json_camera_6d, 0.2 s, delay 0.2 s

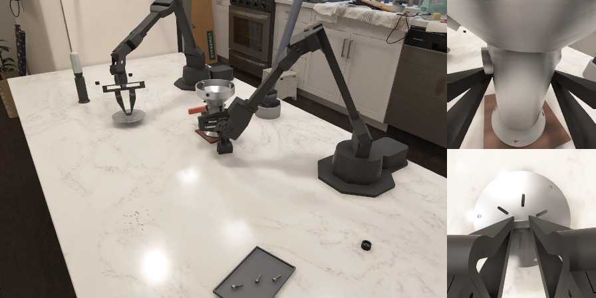R -356 -141 1303, 12 98 18, -93 18 -32, 17. L -27 -124 1192, -24 -36 90, 97 -12 21, 66. Camera 565, 0 -87 -49
{"right": {"position": [-0.356, -0.141, 1.303], "rotation": [0.341, 0.133, -0.931, -0.932, 0.176, -0.316], "gripper": 0.017}, "left": {"position": [-0.027, -0.124, 1.192], "rotation": [-0.033, -0.925, -0.379, 0.971, -0.119, 0.206], "gripper": 0.066}}

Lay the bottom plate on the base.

{"right": {"position": [-0.338, -0.193, 1.269], "rotation": [0.373, 0.076, -0.925, -0.924, 0.120, -0.363], "gripper": 0.013}, "left": {"position": [-0.023, -0.121, 1.174], "rotation": [-0.025, -0.926, -0.377, 0.972, -0.111, 0.208], "gripper": 0.066}}
